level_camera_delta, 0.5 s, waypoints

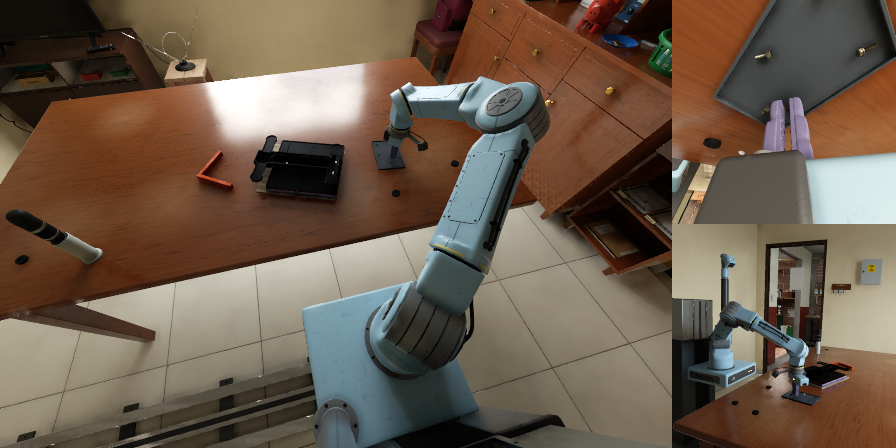R 203 616 686, 0 100 0, 47 0 88, 6. Base. Camera 641, 0 84 54, 100 0 0

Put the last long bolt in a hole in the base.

R495504497500449501500 B500500500
